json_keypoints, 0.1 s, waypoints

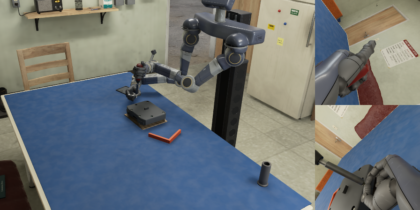R 508 -153 839, -3 100 -8, 100 3 -6, 0, tips 17 40 106, 19 52 108, 7 45 62, -10 43 56, -22 42 51. L 566 -118 1053, 96 -7 25, -9 -99 7, 0, tips 69 -93 79, 21 -46 89, 5 -35 79, -11 -29 65, -27 -39 72. Base. Camera 1361 1496 1728, -46 -76 -45, -86 51 2
{"right": {"points": [511.4, -272.3, 848.8, 497.6, -153.0, 839.3, 517.5, -152.5, 838.1], "thumb": [17.3, 39.6, 106.0], "index": [19.0, 52.1, 108.1], "middle": [6.9, 44.9, 62.4], "ring": [-10.0, 42.8, 56.1], "little": [-22.2, 42.0, 51.3]}, "left": {"points": [450.4, -109.5, 1022.8, 565.2, -127.7, 1054.1, 567.0, -107.9, 1052.7], "thumb": [69.0, -93.5, 79.0], "index": [21.5, -46.1, 89.4], "middle": [5.1, -35.0, 79.1], "ring": [-10.8, -29.2, 65.0], "little": [-27.4, -38.7, 72.3]}, "base": [0.0, 0.0, 0.000]}

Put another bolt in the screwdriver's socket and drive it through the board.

{"right": {"points": [511.6, -271.6, 849.7, 497.9, -152.4, 840.0, 517.8, -151.8, 838.8], "thumb": [20.0, 59.5, 91.0], "index": [24.0, 32.2, 92.0], "middle": [6.9, 44.9, 62.3], "ring": [-10.1, 42.9, 55.8], "little": [-21.9, 42.0, 51.3]}, "left": {"points": [449.1, -106.7, 1020.9, 563.7, -126.1, 1052.3, 565.7, -106.0, 1050.9], "thumb": [64.6, -94.9, 80.5], "index": [21.5, -45.0, 85.1], "middle": [5.1, -36.6, 72.7], "ring": [-11.1, -31.6, 60.8], "little": [-27.4, -38.8, 69.3]}, "base": [0.4, -0.7, 0.000]}
